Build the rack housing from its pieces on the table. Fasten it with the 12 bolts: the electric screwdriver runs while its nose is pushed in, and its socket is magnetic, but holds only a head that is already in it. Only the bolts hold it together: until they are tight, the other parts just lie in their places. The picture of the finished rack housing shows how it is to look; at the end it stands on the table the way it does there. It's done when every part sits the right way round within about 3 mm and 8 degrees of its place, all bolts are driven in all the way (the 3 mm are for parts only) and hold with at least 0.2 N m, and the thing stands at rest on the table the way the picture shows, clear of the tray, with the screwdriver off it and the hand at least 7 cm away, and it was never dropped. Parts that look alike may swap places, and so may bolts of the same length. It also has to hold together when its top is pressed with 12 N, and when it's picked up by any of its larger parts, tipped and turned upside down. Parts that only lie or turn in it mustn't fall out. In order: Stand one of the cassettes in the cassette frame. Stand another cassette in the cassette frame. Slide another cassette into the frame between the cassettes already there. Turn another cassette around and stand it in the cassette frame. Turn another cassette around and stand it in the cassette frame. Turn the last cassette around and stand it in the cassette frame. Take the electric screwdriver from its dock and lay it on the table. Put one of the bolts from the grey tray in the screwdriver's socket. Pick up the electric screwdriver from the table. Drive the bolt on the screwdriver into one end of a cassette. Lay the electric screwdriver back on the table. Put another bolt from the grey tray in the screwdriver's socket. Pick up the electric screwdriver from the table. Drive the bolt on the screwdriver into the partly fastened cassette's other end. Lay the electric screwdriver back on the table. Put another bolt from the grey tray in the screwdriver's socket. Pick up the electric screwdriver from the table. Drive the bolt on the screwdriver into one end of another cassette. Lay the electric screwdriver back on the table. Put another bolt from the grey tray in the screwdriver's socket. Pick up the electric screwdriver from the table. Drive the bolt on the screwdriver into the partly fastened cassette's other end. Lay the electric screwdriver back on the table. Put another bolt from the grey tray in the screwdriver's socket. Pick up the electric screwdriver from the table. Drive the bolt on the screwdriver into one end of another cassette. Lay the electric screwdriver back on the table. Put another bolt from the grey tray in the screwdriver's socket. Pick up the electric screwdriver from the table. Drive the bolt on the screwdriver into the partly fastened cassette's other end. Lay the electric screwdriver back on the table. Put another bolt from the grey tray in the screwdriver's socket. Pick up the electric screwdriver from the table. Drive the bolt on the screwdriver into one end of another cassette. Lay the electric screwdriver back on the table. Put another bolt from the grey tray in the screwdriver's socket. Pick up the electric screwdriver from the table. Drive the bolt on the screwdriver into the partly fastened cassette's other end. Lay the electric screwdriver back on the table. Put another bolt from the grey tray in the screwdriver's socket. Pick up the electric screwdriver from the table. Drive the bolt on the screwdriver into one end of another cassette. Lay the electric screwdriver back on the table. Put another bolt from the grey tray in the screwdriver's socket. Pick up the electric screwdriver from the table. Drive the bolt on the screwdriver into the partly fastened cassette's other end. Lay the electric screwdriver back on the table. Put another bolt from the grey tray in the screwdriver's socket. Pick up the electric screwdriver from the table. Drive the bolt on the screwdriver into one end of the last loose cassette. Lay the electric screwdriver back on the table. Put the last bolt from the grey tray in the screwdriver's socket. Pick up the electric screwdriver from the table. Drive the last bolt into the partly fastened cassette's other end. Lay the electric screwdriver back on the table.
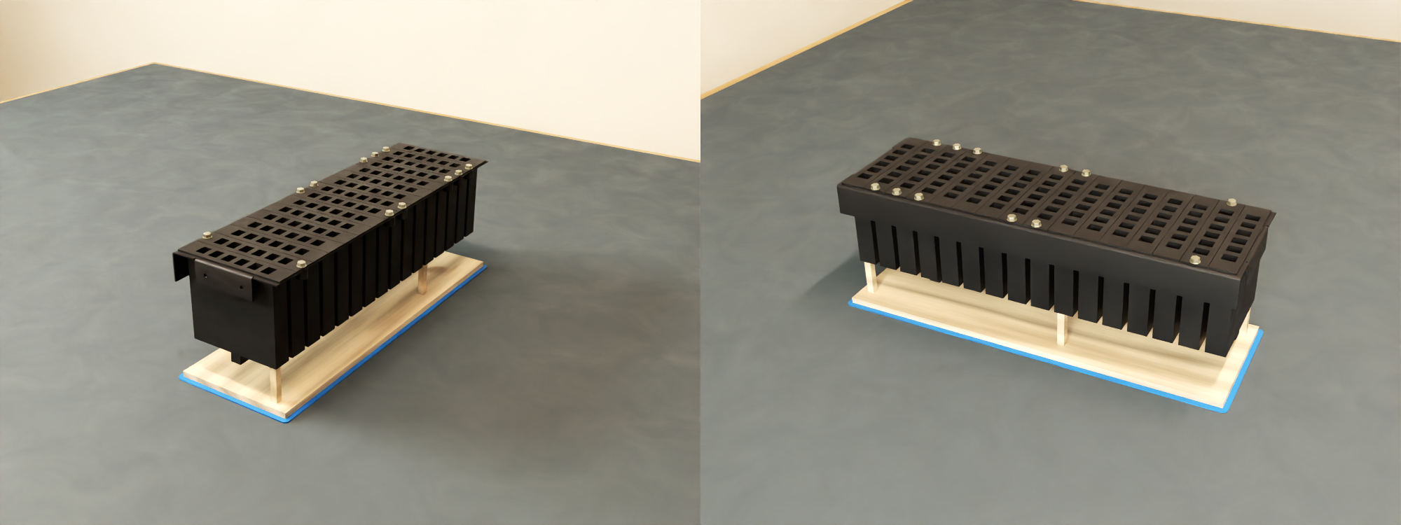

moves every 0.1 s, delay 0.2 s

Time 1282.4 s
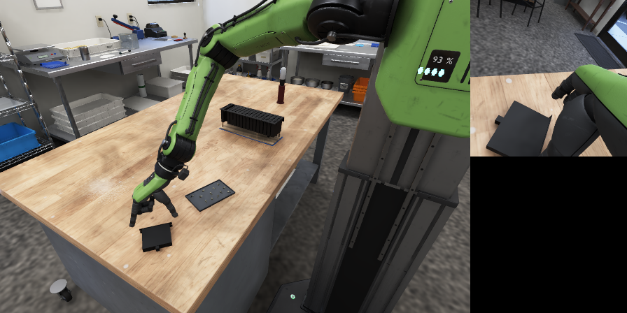C533 R441636382506599489404503473072t515488623i516605624m506544575r490540566e490532433

R501476500e501477500
R501478500e502479501
R500485500e502486501
R500494500
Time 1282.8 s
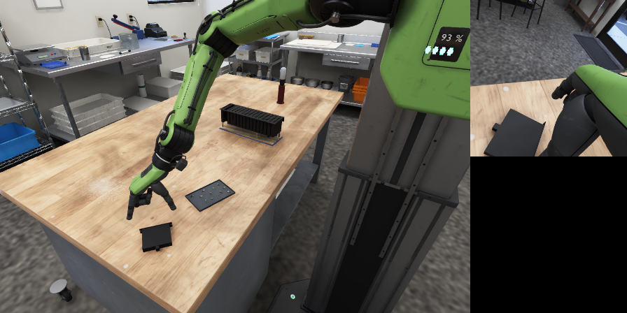C533 R441627382506599489404503472072t515488623i516605624m506544575r490540566e489523433

R500499500
hold
hold
hold
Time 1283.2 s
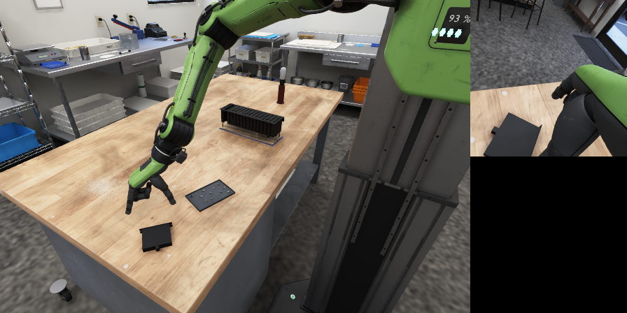C533 R441624382506599489404503473072t515488623i516605624m506544575r490540566e490519433

hold
R500499499500500501500 B506500505
R500499495500499501500 B517500514
R500498488500498501500 B525500519
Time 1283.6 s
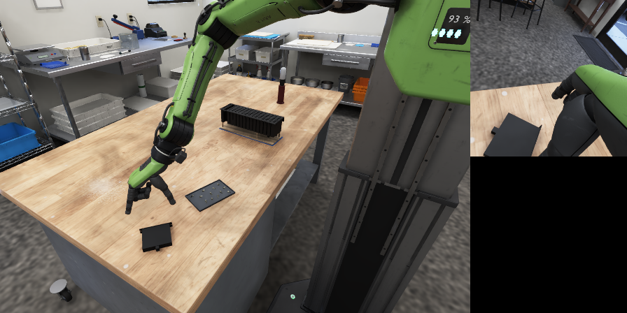C533 R441623382506599489404503472072t515488623i516605624m506544575r490540566e489519433

R499499487500498501500 B523500514
R499500496
R501500510500502500500
R503500516
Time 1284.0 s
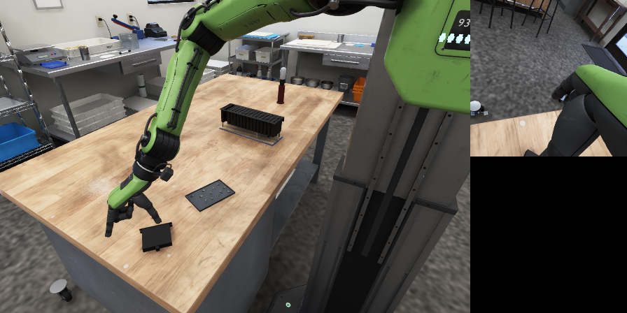C533 R435623362505599490406501465072t515488623i516605624m506544575r490540566e482520421

R502500509499501500500
R499500498
hold
hold
